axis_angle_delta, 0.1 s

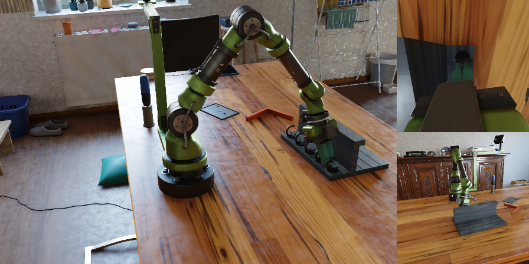R 431 -59 797, 17 -30 -94, -96 -28 -8, 6. Camera -171 -1057 1447, 18 88 -44, 97 -22 -4

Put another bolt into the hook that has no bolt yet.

position: 0.1 0.1 -0.1; rotation: 0.44 0.88 -0.16 0.1; gripper: 0.0
